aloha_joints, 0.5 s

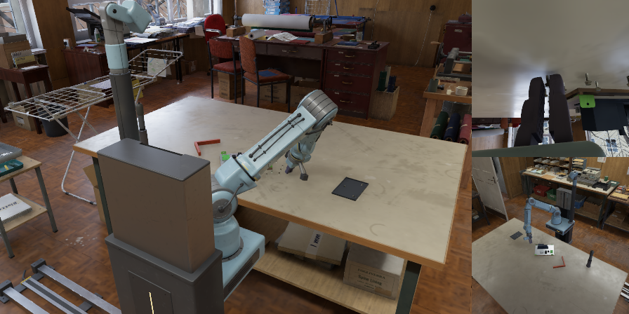R joints 38 54 44 106 -25 23 -67, 609 13 778, 25 43 -87, -91 41 -6, 6. Torso joints 432. Base. Camera -696 -570 1543, 75 49 -44, 54 -84 -2
[0.655, 0.937, 0.769, 1.842, -0.429, 0.408, -1.163, 0.09, 0.432, 0.000, 0.000, 0.000]

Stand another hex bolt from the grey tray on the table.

[0.655, 0.937, 0.769, 1.842, -0.429, 0.408, -1.163, 0.30, 0.432, 0.000, 0.000, 0.000]
